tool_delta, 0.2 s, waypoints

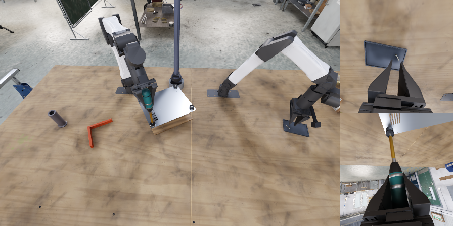R -106 486 435, 31 73 -61, 89 -1 45, 33. L 599 675 455, 0 100 0, -94 0 34, 21. Camera 719, -3 78 62, 100 4 0

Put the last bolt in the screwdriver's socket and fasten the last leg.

R500500500500500500490 L498501509501500502500
